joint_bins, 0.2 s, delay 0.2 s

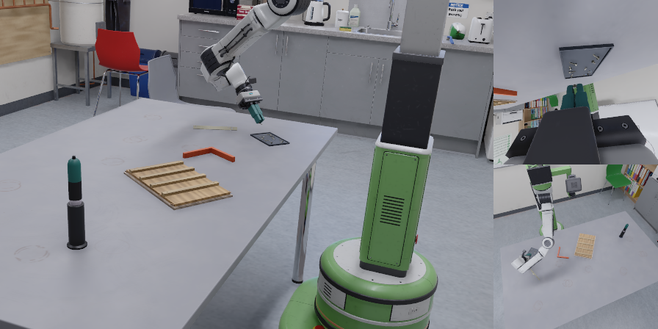R joints 11 50 93 60 -89 -102 -46, 496 -319 76, -64 36 -68, -49 -87 0, 6. Torso joints 535. Base. Camera -172 1807 682, 30 -89 -34, -94 -34 7

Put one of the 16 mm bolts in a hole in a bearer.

90 132 143 166 144 132 123 9 129 128 128 128
